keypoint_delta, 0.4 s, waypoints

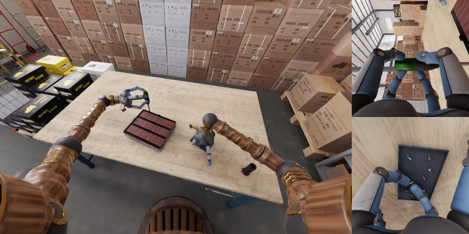R 189 833 433, 0 100 0, 98 0 19, 9, tips 0 -14 162, 146 0 157, 0 14 162, -146 0 158. L -219 615 701, 99 1 17, 11 71 -69, 43, tips 0 33 177, 32 1 177, -2 -30 177, -31 -1 177. Base. Head 0 50. Camera 835, 0 77 64, 100 0 0

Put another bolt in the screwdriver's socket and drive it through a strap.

R500502500509501501492501498t500506501i500500500m500495501r500500500 L500500500499489511502510491t497477487i468481481m519533479r533518479 B500500500 E499501
